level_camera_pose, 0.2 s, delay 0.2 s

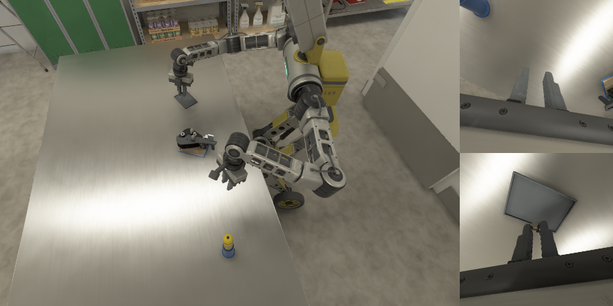R -249 923 981, -8 99 -6, 96 6 -28, 14. L -12 811 407, -15 98 -10, -53 0 85, 23. Base. Camera 1743, 0 83 55, 100 0 0
R438731495492599494596506472014 L497703352485598490447500585023 B500500500

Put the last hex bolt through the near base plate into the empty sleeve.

R440727484494599515599504513000
